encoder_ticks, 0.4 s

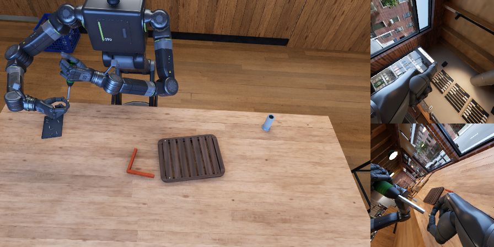R joints 48 52 -49 84 144 -68 2, 442 -161 993, -59 79 -15, 81 59 -7, 0, tips 18 40 106, 19 53 107, 6 45 63, -10 43 56, -22 42 51. L joints 48 10 -46 101 135 -25 6, 386 -140 1207, -56 -77 31, -81 44 -39, 0, tips 66 -94 79, 21 -39 74, 5 -36 72, -11 -30 67, -28 -40 74. Torso joints 285. Base. Camera 1212 330 1881, -61 3 -79, -2 100 6
2598,2642,1490,2999,3689,1277,2069,0,18,40,106,19,53,107,6,45,63,-10,43,56,-22,42,51,2596,2166,1527,3198,3582,1763,2122,0,66,-94,79,21,-39,74,5,-36,72,-11,-30,67,-28,-40,74,285,0,0,2048

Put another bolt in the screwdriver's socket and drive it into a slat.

2557,2678,1515,3065,3695,1366,2068,0,18,45,103,20,48,105,7,44,63,-10,43,56,-21,42,51,2597,2175,1516,3217,3570,1807,2135,0,64,-95,79,22,-41,69,5,-39,66,-11,-33,62,-28,-40,71,285,0,0,2048
